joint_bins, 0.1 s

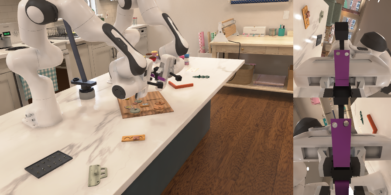R joints -27 30 46 134 95 65 -55, 500 -26 200, 0 100 0, -25 0 -97, 30. L joints 32 27 -13 128 111 86 -50, 528 -3 194, 0 -100 -1, 24 0 97, 22. Camera 1167 -1151 567, -50 80 -35, 86 51 -6

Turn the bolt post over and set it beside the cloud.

126 126 127 129 126 130 129 94 127 128 128 129 127 129 128 60
